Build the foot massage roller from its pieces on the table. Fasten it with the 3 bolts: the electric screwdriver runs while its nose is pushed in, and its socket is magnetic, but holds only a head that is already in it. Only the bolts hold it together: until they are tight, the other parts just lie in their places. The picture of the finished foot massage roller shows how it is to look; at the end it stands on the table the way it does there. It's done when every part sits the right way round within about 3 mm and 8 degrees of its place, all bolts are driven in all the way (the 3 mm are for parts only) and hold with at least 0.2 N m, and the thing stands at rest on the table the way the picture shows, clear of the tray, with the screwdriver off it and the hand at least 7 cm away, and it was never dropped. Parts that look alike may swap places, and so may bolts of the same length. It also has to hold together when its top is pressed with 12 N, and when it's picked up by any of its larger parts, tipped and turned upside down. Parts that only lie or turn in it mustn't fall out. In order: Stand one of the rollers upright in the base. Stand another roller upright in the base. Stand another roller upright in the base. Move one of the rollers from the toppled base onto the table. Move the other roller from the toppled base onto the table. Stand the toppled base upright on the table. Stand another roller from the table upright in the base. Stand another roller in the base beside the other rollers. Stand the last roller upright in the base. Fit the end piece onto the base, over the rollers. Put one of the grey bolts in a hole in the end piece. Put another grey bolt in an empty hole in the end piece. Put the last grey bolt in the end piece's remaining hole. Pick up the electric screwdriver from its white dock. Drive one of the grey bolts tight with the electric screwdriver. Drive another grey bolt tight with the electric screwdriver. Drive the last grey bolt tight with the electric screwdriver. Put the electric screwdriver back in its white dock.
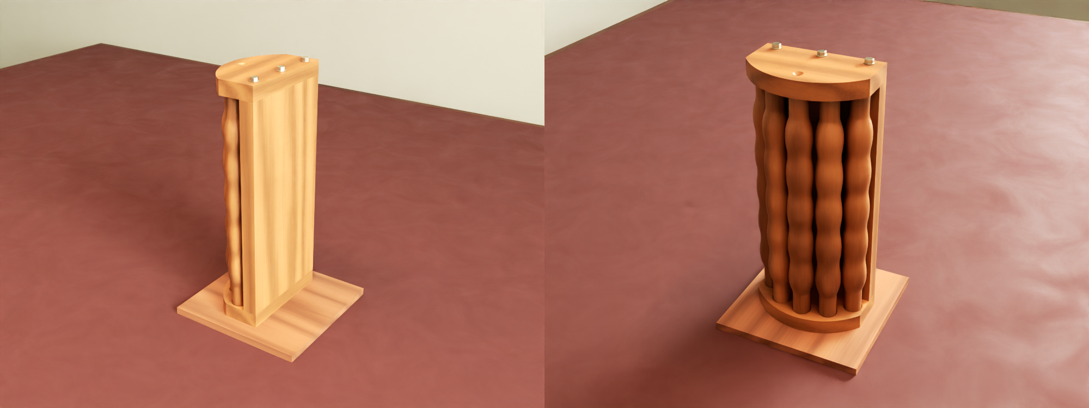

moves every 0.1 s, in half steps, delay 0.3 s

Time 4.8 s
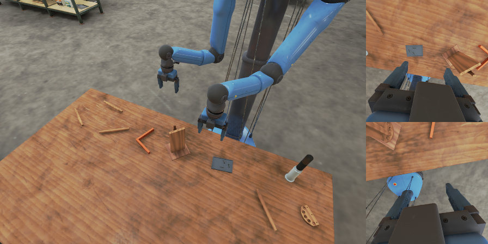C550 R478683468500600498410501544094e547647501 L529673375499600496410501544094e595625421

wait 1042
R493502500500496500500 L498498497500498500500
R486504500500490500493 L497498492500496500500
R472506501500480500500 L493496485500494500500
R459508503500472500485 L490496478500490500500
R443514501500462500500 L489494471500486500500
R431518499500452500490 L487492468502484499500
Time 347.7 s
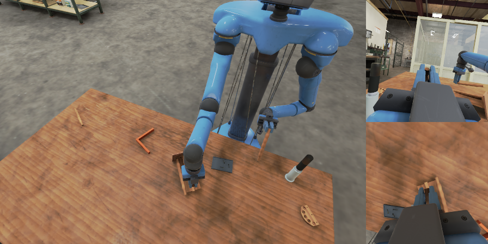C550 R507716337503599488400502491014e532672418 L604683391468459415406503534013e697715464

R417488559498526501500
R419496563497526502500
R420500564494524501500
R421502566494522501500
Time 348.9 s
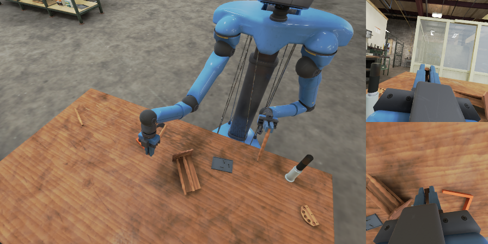C550 R451714381490597479413502549014e507690444 L603683391468459415406503534013e697715464

R435520576494520506500
R437520580496518505500
R435518581496518505500
R434522579496518505500
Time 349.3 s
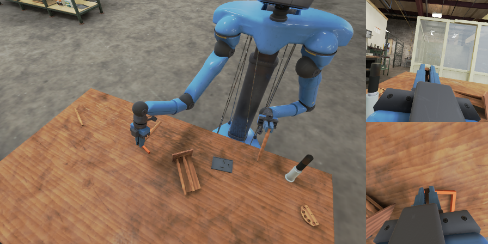C550 R436719397483596476421502562014e503695455 L603683391468459415406503534013e697715464

R433524578496516505500
R433524578496516505500
R436526578496514505500
R436524575495512508500
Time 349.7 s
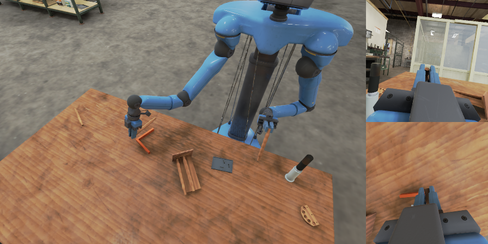C550 R421723415477594475430502571014e499697464 L603683391468459415406503534013e697715464

R441524568495510508500
R447524559496508505500
R455526549498504504500
R465530538498502504500
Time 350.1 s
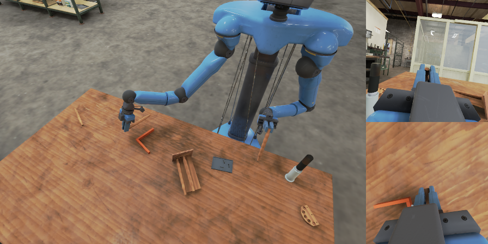C550 R408728430471592475437502577014e496697471 L603683391468459415406503534013e697715464

R475532525498502504500
R487532513
R496526505
R499516503
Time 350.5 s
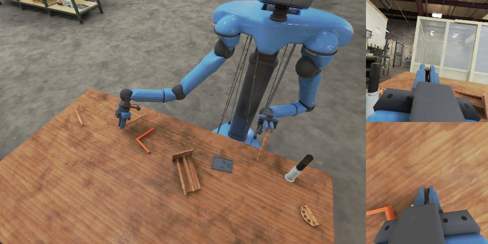C550 R398736440468591473439502579014e492696477 L603683391468459415406503534013e697715464

R500508500
R500504500
R500502500
hold
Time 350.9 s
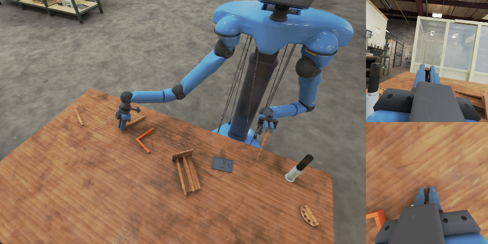C550 R398740441467591473439502580014e493696478 L603683391468459415406503534013e697715464

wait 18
R500500500498500501515
hold
R500500500500500500504
hold
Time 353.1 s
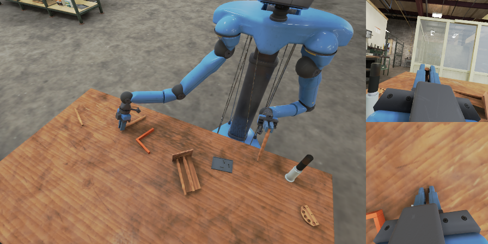C550 R398741440467591473439502580014e493696478 L603683391468459415406503534013e697715464

R500498500
hold
hold
hold
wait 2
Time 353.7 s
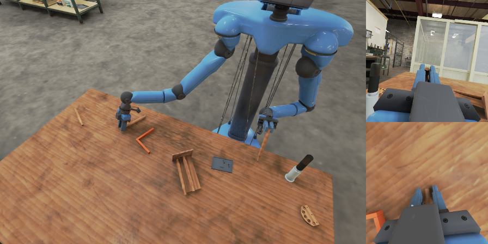C550 R398741440467591473439502580029e493696478 L603683391468459415406503534013e697715464

R500500500500500500505
hold
hold
hold
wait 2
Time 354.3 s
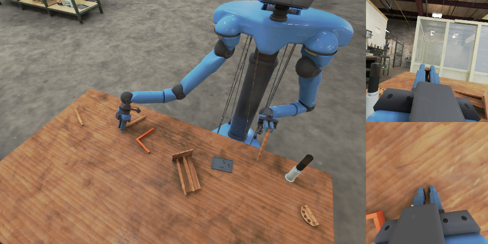C550 R398741440467591473439502580018e493696478 L603683391468459415406503534013e697715464

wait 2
R500494500
R500486500500500500504
R501474497
R505466492500498500500
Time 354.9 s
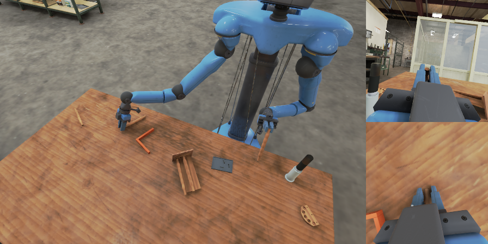C550 R398741440467591473439502580023e493696478 L603683391468459415406503534013e697715464

R512466485
R520478476500496500504
R530488462500492500497
R541488448500490500500
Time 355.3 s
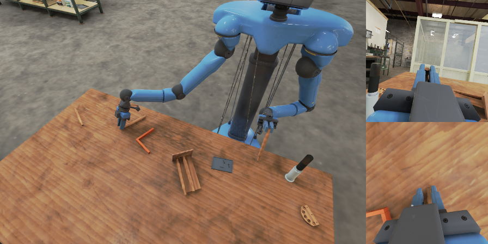C550 R399734439467590473439502579027e493696477 L603683391468459415406503534013e697715464

R552486439500488500500
R561486428500486500507
R567486422500482500500
R568488424502482499500
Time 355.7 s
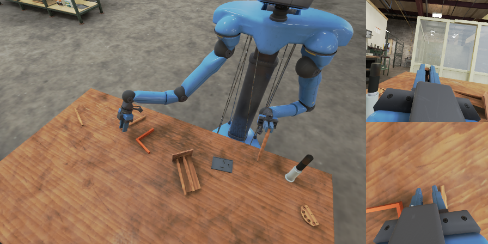C550 R408731428469590470433501574027e497699473 L603683391468459415406503534013e697715464

R566490425501482497500
R567488422501480497500
R568486420502480499500
R568486420502480499503
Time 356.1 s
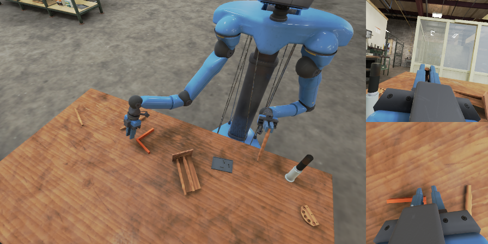C550 R423728411474591467424501565024e503702466 L604683391468459415406503534013e697715464

R568486420501480497500
R568484420501478497496
R568486420502478499500
R569484421502478499500
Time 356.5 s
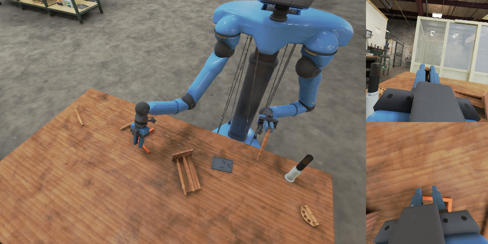C550 R438725393480591465415501552027e508701458 L604683391468459415406503534013e697715464

R569484421502478499506
R570486423503476498500
R571490425503474498500
R571492425503474498500
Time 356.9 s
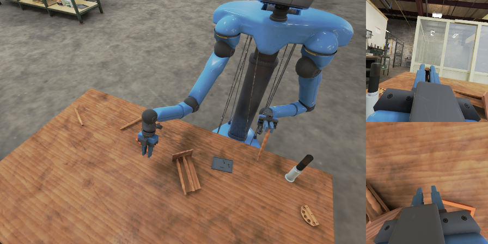C550 R453722376486592464407501537023e512698449 L603683391468459415406503534013e697715464

R571496425503474498500
R575498424504472500500
R577500428504472500500
R580502431504470500500
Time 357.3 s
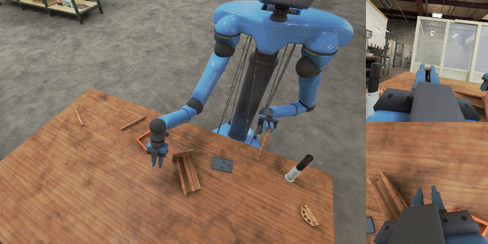C550 R467721361494593465402501520023e515694442 L603683391468459415406503534013e697715464

R578506437506470499503
R573512443507470500500
R563516453506474501500
R551516465506480501496
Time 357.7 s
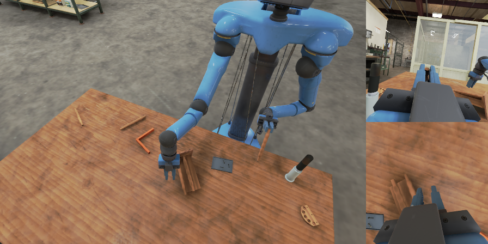C550 R484721345502595468400501498023e520687432 L604683391468459415406503534013e697715464

R537512477504484500500
R525506487503490501500
R513504494500494500506
hold
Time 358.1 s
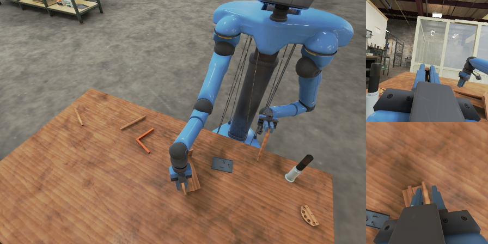C550 R498725335507596474402502479026e526677422 L604683391468459415406503534013e697715464

R500500500500500500500
hold
hold
hold
hold
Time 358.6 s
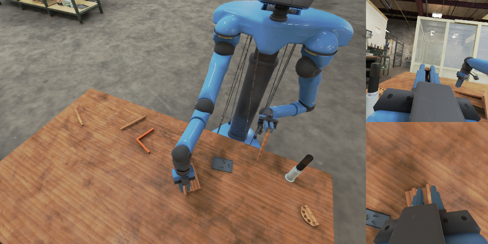C550 R500726334508596475403501476022e526676422 L604683391468459415406503534013e697715464

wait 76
R500504500
R501510502
R499522503
R498534501
R498534501
R500526500
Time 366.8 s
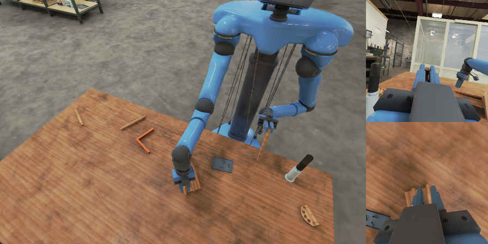C550 R500728335508596475403501476022e526677422 L604683391468459415406503534013e697715464

R501518502
R501512502
R500508500
R499508498
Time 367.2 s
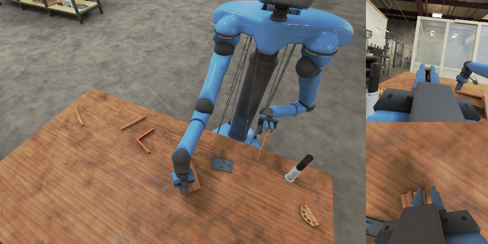C550 R499734335508596475403502477022e526677422 L603683391468459415406503534013e697715464

R502510499
R503510501
R501506502
R500502500
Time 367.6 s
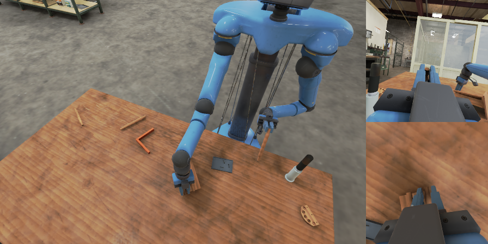C550 R499737335508596475403501477022e526677422 L604683391468459415406503534013e697715464

R500500500500500500478
R500500500
hold
hold
hold
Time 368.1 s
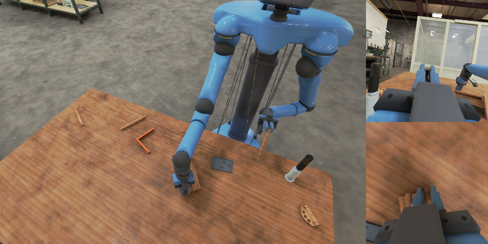C550 R500738335508596475403502477022e527677422 L604683391468459415406503534013e697715464

hold
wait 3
R501500497
R503500493
R504500488
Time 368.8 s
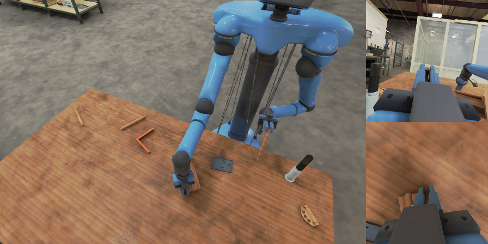C550 R500738335508596475403502476014e527677422 L604683391468459415406503534013e697715464

R504502488
R503496489
R502490492
R500476496
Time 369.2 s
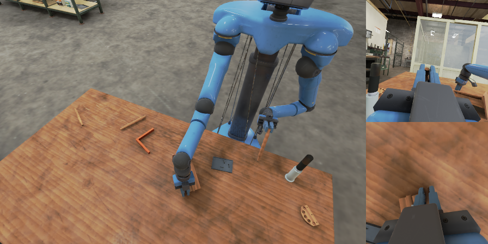C550 R500738333508596475403502477014e526674421 L603683391468459415406503534013e697715464

R500466500
R498454501
R498448501
R498450501
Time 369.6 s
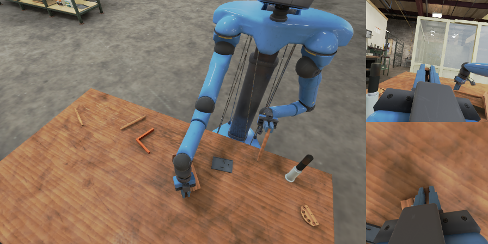C550 R500735331508596475403501477014e526671419 L603683391468459415406503534013e697715464

R498456501
R500468500
R501482502
R501492502
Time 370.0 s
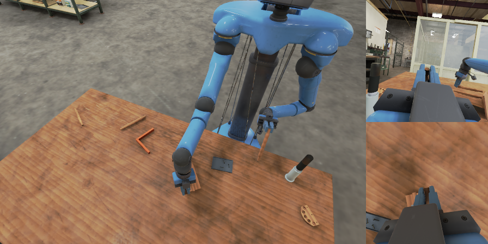C550 R500724331508596475403501476014e526671419 L604683391468459415406503534013e697715464

hold
hold
hold
hold
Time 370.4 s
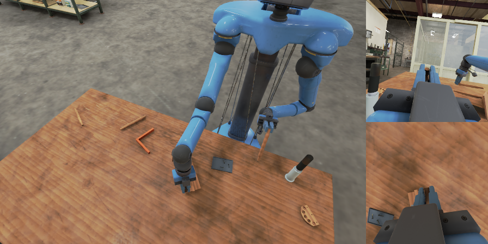C550 R500721332508596475403502476014e526671419 L604683391468459415406503534013e697715464

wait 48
R496498505503500501500
R490496511504502502500
R479492520507508503500
R469488529511512503500
R453484541514514500500
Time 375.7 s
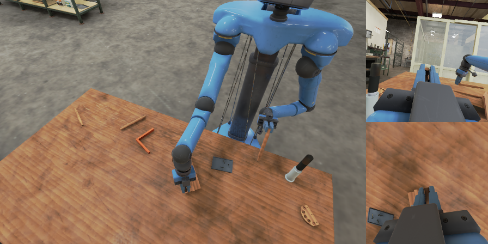C550 R500721332508597475403502476014e526671419 L604683391468459415406503534013e697715464

R441482553514518500500
R433482563513520501500
R428484569513522501500
R426488570510522501500
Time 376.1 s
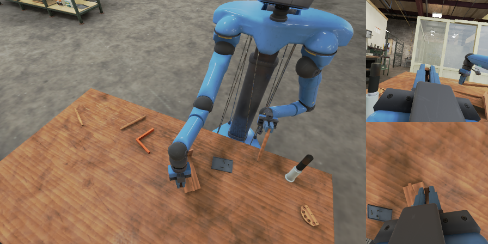C550 R491718340504599484401502486014e522670421 L604683391468459415406503534013e697715464

R426492570507522500500
R426496570503522501500
R424500571500522500500
R427502572496522500500
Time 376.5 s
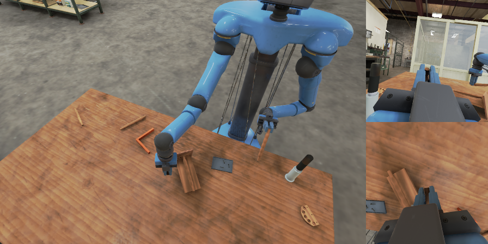C550 R477715353501600490400501501014e516673425 L603683391468459415406503534013e697715464

R430504572494522501500
R433508573492522503500
R433514573490524504500
R432520576489526505500
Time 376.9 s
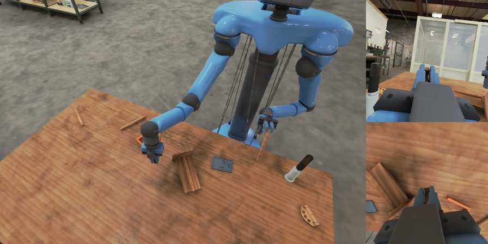C550 R459715370499599489402502520014e507681437 L603683391468459415406503534013e697715464

R432522576487526506500
R433522578487526506500
R434524579485528507500
R435526576485530510500
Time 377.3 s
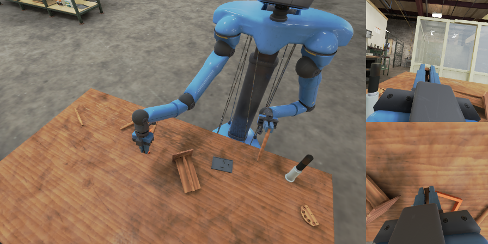C550 R443719387494598481407501538014e502689449 L603683391468459415406503534013e697715464

R435528574486530511500
R439530572488532510500
R440532571489532512500
R445530563489528512500
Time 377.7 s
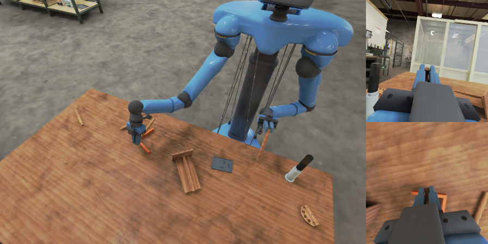C550 R429724404483595473418502557014e501697461 L603683391468459415406503534013e697715464

R450526555490524511500
R461528543492518510500
R471534533495512508500
R481534519497508507500
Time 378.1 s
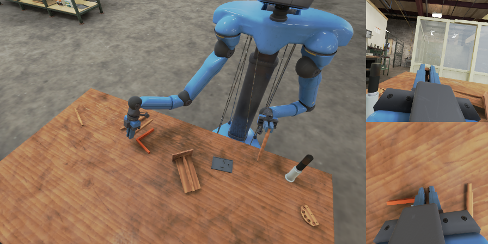C550 R416731418469590470433502574014e502702470 L603683391468459415406503534013e697715464

R491528508
R497520502500502500500
R498512501
hold
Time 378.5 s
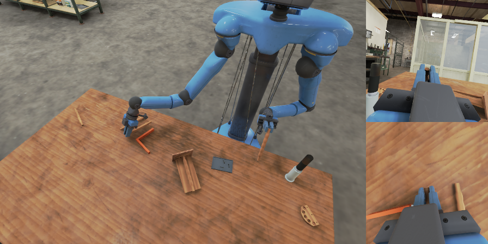C550 R410738424462587469439501579014e503705473 L603683391468459415406503534013e697715464

R500502500
hold
hold
hold
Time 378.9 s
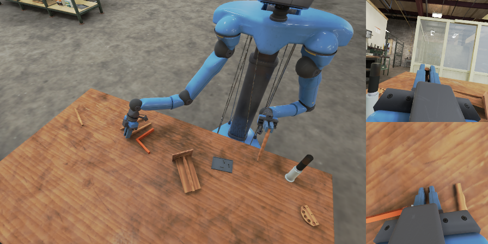C550 R409741425462587470440502580014e503704473 L603683391468459415406503534013e697715464

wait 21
R500500500500500500514
hold
R500498500500500500504
hold
R500500500500500500495
hold
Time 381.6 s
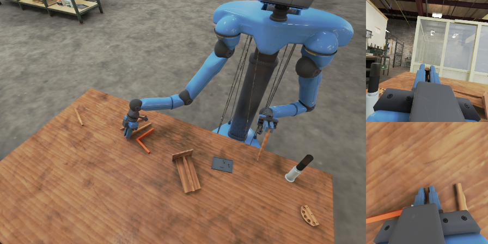C550 R409741425462587470440502580021e503704473 L603683391468459415406503534013e697715464

R500500500500500500506
hold
R500494500
R501484502
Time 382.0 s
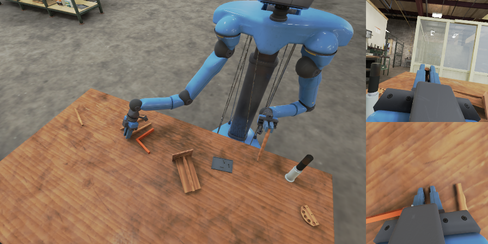C550 R409741425462587470440502580024e503704473 L603683391468459415406503534013e697715464

R502474499
R504464495
R510462489500498500503
R519472478500494500500
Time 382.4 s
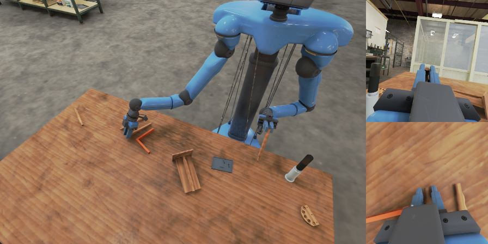C550 R410739425462587470440502580024e503704473 L603683391468459415406503534013e697715464

R529480467502492499507
R540478458502490496500
R550474445502486496506
R562470433501484497500
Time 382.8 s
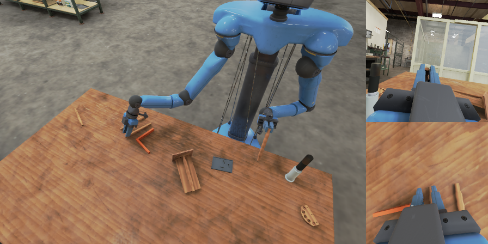C550 R412732422463587469438501578024e503704472 L603683391468459415406503534013e697715464

R567466427502482496506
R569464426503480498500
R569466426503480498506
R569472429504480495500
